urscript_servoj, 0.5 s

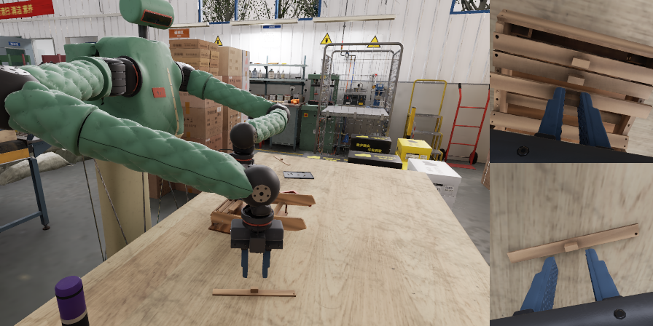R joints 86 65 -105 91 -93 71 -85, 778 -547 823, 0 0 -100, 93 37 0, 34. L joints 72 8 -89 100 72 -91 92, 614 -224 854, 0 0 -100, 0 100 0, 17. Torso joints 684. Camera 946 -1071 1248, -34 89 -29, 93 37 3
servoj([1.4923, 1.1376, -1.8284, 1.5860, -1.6184, 1.2358, -1.4887]) # right
rq_move(177) # right
servoj([1.2597, 0.1413, -1.5575, 1.7490, 1.2576, -1.5866, 1.6034]) # left
rq_move(216) # left
set_torso([0.684])

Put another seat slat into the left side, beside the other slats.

servoj([1.4902, 1.1367, -1.8291, 1.5848, -1.6191, 1.2332, -1.4887]) # right
servoj([1.2478, 0.1417, -1.5696, 1.7414, 1.2428, -1.5726, 1.5998]) # left
rq_move(254) # left
set_torso([0.686])
